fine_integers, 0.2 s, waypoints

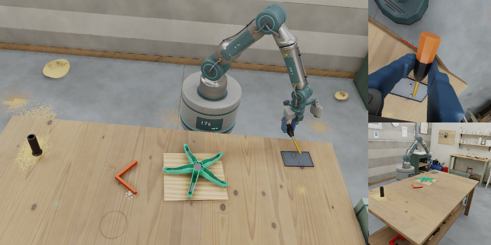R 245 420 72, -6 9 -99, -33 94 10, 31. Base. Camera 1503 -129 1283, -71 -1 -70, -6 100 6
24481,42030,7236,5158,-30452,-1481,3101,0,0,0

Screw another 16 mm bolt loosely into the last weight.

23774,44970,7666,1355,-30524,-3153,2185,2,50,1
